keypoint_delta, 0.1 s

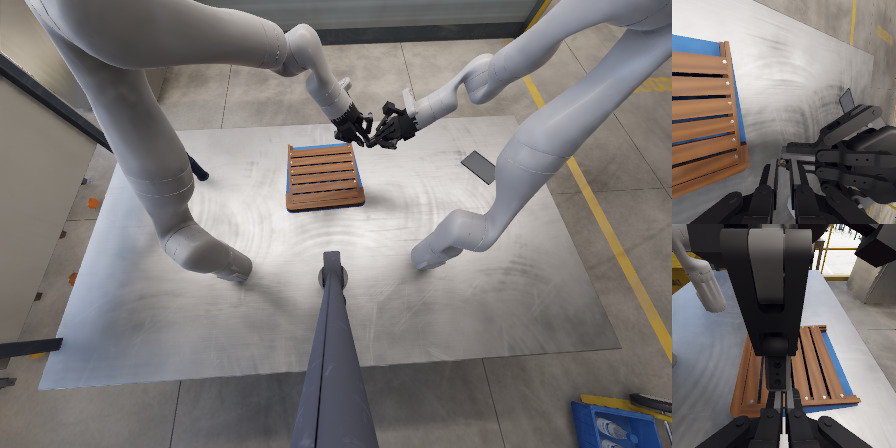R 121 582 514, -77 64 -4, -5 0 100, 2. L 84 564 507, 54 84 3, 84 -54 6, 12. Camera 800, 0 93 36, 100 0 0

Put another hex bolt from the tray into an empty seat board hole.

R500500500499500505500500496 L500500500497503499504498500
